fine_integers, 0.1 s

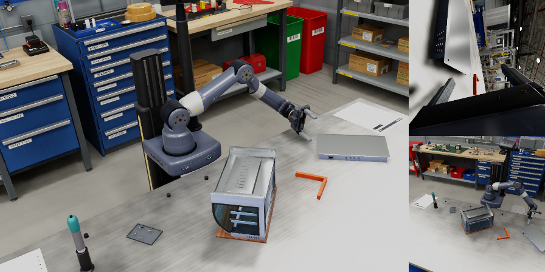R 369 542 79, 99 -12 -11, 12 11 99, 110. Base. Camera 1599 -774 1088, -75 44 -50, 55 83 -9
36861,54201,7863,12558,12594,9838,11000,0,0,0

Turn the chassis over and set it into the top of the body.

37050,54225,7793,12557,12592,9839,11000,0,0,0
